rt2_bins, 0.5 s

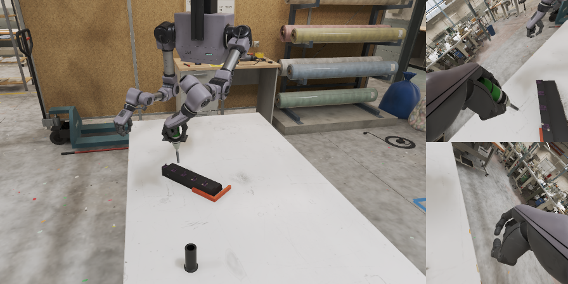R 391 -312 126, -4 -5 -100, 97 -24 -3, 0, tips 15 36 108, 22 57 109, 5 44 74, -11 40 66, -27 38 59. L 626 116 290, -9 -2 -100, -27 96 1, 29, tips 15 -24 124, 22 -68 125, 5 -68 125, -12 -43 56, -28 -40 51. Base. Camera 1614 620 831, -84 -29 -45, -34 94 2

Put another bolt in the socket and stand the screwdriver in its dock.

0 87 110 124 123 127 54 253 128 128 128 128 128 128 128 128 128 128 128 128 128 128 128 132 115 149 102 119 110 219 128 128 128 128 128 128 128 128 129 128 128 128 128 128 128 128 128 128
